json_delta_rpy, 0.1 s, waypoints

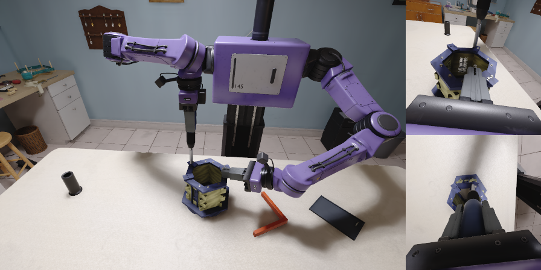R 373 -206 307, -1 1 -100, -100 -7 0, 34. L 409 -83 150, -27 -93 -26, -96 28 0, 2. Base. Camera 889 -95 620, -82 -12 -56, -15 99 1

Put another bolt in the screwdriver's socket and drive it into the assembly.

{"right": {"position": {"x": 0.1, "y": -0.2, "z": -4.1}, "rotation": {"roll": -0.2, "pitch": -0.3, "yaw": 0.0}, "grip": 0.26}, "left": {"position": {"x": 0.8, "y": 0.7, "z": -2.5}, "rotation": {"roll": 0.2, "pitch": -0.9, "yaw": -0.1}, "grip": 0.04}, "base": {"forward": 0.1, "left": 0.0, "turn_left": 0.0}}
